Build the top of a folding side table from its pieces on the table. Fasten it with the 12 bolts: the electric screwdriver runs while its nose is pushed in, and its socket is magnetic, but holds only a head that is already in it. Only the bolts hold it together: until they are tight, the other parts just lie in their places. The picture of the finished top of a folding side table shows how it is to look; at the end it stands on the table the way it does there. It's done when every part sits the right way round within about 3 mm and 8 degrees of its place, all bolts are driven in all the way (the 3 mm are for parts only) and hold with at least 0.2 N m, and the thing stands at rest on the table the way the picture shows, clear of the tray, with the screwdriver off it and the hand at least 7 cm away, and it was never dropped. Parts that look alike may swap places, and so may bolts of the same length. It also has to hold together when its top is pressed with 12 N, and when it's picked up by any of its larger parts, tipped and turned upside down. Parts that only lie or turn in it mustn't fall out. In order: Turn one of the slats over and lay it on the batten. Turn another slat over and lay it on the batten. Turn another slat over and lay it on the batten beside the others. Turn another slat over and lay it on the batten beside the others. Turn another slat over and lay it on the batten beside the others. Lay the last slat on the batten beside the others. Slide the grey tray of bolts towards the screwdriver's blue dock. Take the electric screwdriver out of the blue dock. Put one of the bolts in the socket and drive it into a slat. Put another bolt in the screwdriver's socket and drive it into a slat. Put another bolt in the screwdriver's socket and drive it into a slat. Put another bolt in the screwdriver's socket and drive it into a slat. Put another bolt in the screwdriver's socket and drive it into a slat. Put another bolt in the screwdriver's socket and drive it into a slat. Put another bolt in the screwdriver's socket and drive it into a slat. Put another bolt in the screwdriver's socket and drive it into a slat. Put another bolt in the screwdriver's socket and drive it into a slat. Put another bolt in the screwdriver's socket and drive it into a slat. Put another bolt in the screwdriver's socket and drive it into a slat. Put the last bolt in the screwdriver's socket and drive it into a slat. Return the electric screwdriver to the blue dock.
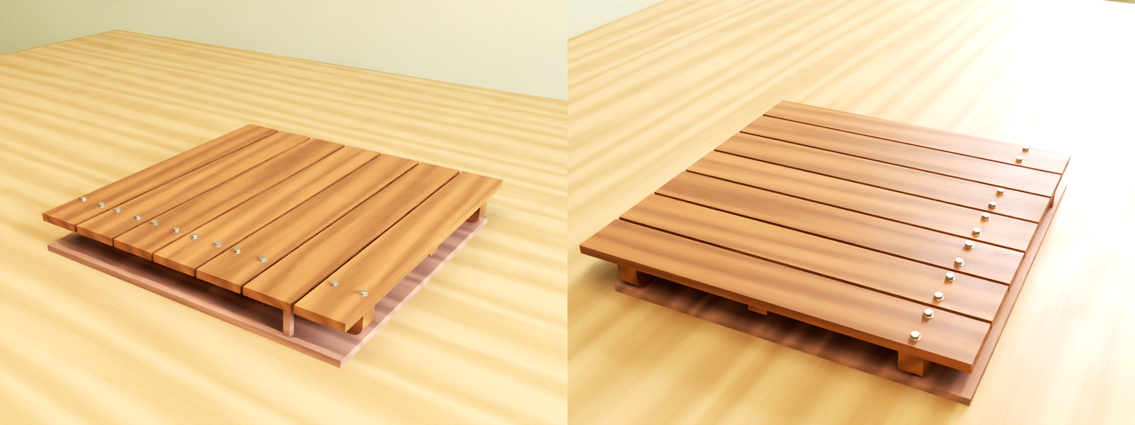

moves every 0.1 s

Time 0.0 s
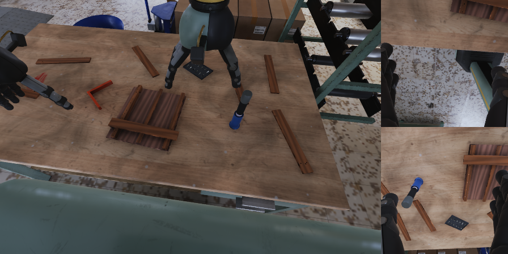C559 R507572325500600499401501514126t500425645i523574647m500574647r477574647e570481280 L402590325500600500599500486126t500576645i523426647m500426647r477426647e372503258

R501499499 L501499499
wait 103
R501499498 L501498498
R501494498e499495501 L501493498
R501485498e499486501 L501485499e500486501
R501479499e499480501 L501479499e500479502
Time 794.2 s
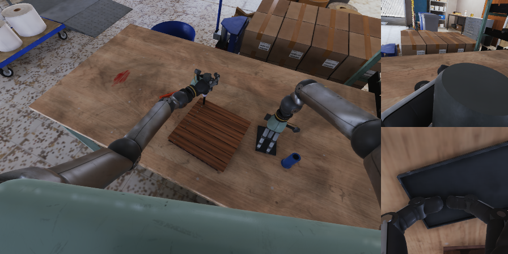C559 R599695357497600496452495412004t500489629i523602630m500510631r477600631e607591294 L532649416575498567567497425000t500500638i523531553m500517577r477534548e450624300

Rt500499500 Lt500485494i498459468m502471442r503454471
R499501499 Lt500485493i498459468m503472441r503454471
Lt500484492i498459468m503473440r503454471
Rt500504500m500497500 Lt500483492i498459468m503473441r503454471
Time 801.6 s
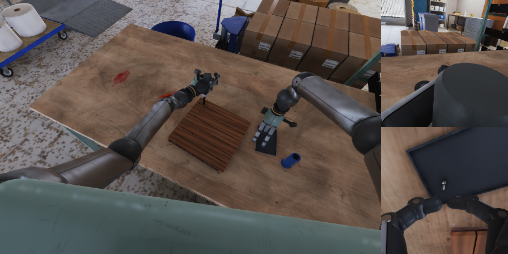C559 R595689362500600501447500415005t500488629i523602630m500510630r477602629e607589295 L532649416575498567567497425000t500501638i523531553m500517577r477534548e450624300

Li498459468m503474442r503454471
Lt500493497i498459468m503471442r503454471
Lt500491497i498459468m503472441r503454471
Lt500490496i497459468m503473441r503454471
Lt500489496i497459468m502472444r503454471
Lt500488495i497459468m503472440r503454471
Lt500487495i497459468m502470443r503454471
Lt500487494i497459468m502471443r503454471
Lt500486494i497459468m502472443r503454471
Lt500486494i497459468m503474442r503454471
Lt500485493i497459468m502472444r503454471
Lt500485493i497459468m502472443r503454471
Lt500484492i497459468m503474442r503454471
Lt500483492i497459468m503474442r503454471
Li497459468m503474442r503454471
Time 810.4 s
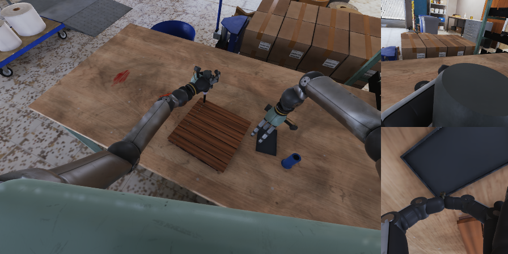C559 R593684360494600506425500434000t500491628i523589640m500505630r477578644e613589289 L532644415574496567567498425000t500502638i523531553m500517577r477534548e449625298

R484482494509535514500r500499501 L504476491i497459468m502472444r503454471
R483488495509538517500 L507477488t500492497i497459468m503472441r503454471
R483489496507538519500 L510479484t500491497i497459468m503473441r503454471
R482489497505536521500 L512482481t500490497i497459468m502472444r503454471
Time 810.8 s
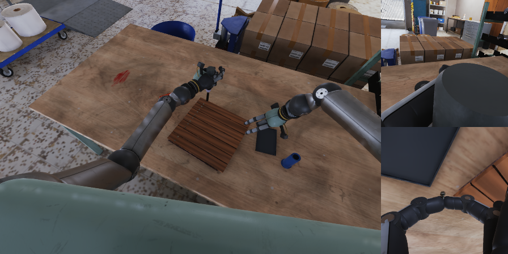C559 R586678360478594525403482483000t500491628i523589640m500505630r477578645e623594274 L535635409575495566566498425000t500502639i523531553m500517577r477534548e449628293

R481489497504536524500 L513483479t500489496i497459468m503472440r503454471
R482490496503534525500 L513483478t500488495i497459468m503470443r503454471
R482490496502534526500 L515482478t500487495i497459468m503471443r503454471
R482490496500532528500 L514483479t500486494i497459468m503472443r503454471
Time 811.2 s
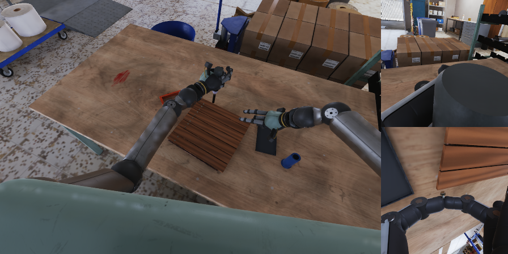C559 R578673359463582544420447530000t500491628i523589640m500505630r477578645e627600259 L542628400575495566566498425000t500501639i523531553m500517577r477534548e451632286

R482490496498531530500 L514484479t500486494i497459468m503474442r503454471
R482490497497528531500 L514483479t500485493i497459468m502472444r503454471
R482490496496527532500 L514482479t500485493i497459468m503472443r503454471
R482490496495525534500 L513483479t500484493i497459468m503474442r503454471
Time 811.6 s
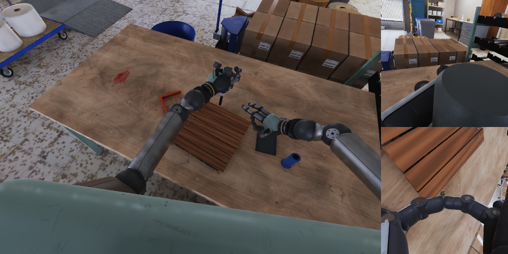C559 R571669359451566557464425556000t500491628i523589640m500505630r477578645e627606246 L547622393575495567567498425000t500499638i523531553m500517577r477534548e454634280

R482491496494523535500 L513483479t500484492i497459468m503474442r503454471
R482491496493521536500 L512484480t500483492i497459468m503474442r503454471e506502491
R482490496492519537500 L511485482t500493497i497459468m503474442r503454471
R482490497491517537500 L510486483t500496498i497459468m503474442r503454471
